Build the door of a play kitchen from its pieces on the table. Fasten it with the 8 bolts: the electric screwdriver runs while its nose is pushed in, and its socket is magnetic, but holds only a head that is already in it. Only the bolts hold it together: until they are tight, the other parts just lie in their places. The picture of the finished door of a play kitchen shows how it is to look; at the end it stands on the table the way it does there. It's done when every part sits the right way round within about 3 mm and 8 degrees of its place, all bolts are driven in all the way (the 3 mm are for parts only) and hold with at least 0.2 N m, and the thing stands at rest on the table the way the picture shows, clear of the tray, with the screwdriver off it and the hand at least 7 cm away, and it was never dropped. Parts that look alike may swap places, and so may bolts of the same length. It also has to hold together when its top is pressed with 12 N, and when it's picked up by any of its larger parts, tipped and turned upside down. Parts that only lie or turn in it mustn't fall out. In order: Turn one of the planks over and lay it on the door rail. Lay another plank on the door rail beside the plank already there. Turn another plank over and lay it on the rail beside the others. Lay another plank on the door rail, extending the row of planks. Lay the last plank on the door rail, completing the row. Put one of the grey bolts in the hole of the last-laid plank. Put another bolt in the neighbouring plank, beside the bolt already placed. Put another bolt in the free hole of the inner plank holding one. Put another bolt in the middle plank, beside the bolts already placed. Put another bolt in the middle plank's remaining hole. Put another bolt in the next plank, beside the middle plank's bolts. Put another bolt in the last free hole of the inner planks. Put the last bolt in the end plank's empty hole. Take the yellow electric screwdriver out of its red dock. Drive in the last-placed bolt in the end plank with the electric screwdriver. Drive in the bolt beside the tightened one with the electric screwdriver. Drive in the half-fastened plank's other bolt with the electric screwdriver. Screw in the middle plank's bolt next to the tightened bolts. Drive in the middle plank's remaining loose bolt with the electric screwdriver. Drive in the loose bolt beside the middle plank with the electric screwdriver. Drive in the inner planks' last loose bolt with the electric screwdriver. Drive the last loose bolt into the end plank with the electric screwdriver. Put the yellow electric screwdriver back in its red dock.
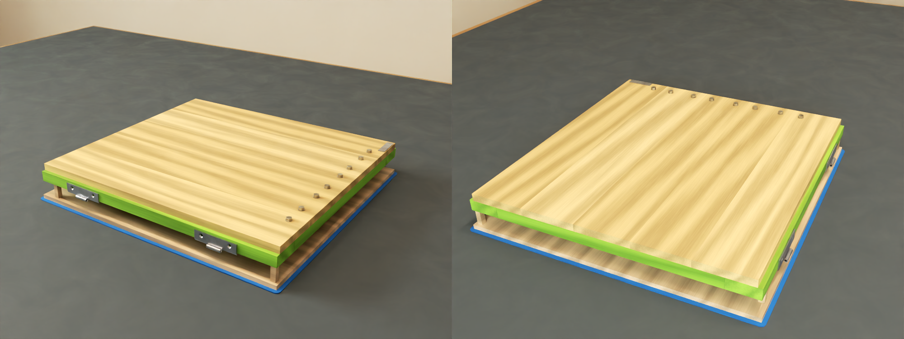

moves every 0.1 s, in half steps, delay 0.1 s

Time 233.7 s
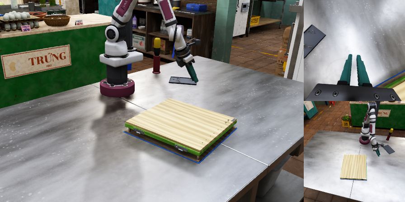C523 R552617588540590519540502408013

R477512605489486521500
R479514606489486521500
R479516606489486521500
R479518604489488521500
R478522602488488519500
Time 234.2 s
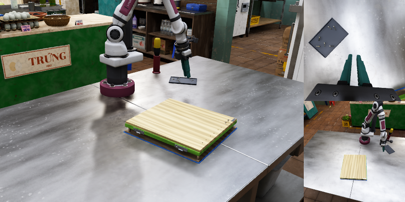C523 R547621615520597512550500414013

R480528601488488519500
R481534599488488519500
R483542585491490516500
R486546567494492513500
R492542541496496508500
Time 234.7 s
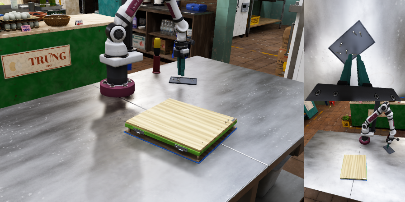C523 R542630639504600501558499419013

R495534521
hold
R499506503
hold
hold
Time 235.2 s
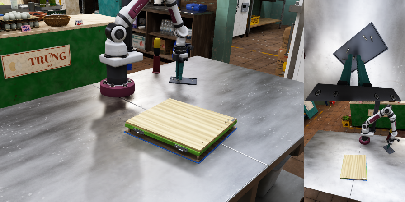C523 R541635643501600500559500419013

hold
hold
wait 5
R500502500500498500500
R500506500
R500510500500496500500
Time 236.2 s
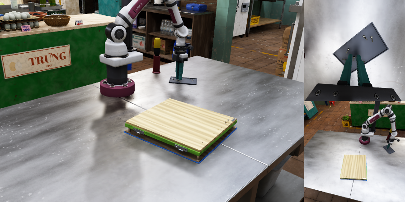C523 R541636643501600501560500420013

R498510501500496500500
R498512501500496500500
R498514501
R500516500500498500487
R500514500
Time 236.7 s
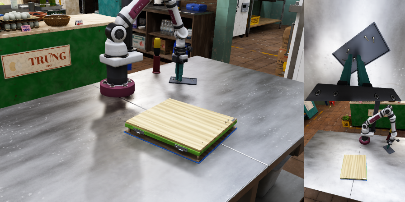C523 R541637643501600500562500421013

R500510500
R500500500500500500500
hold
hold
R500500500500500500514
hold
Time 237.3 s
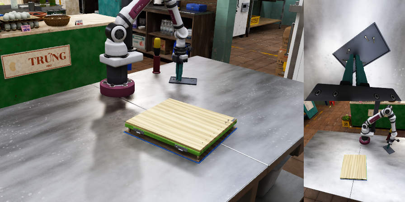C523 R541637643501600500562500421006

hold
R500500500500500500488
hold
hold
hold
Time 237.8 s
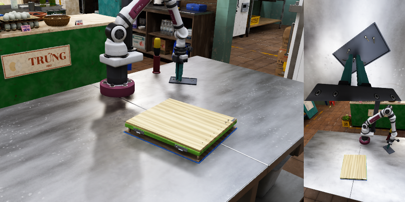C523 R541637643501600500562500421007

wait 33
R500492496500500500495
R501476491500502500500
R505464473500506500500
R512458446499510498500
R518460421497514499500
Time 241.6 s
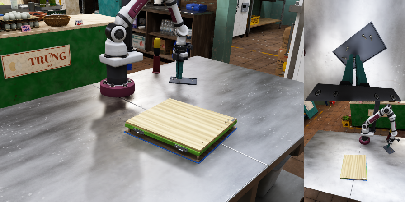C523 R541632639501600501560500420006

R520466405497516499500
R521472396497518497500
R522474392496518495500
R523478389496518495500
R523482389498520494500
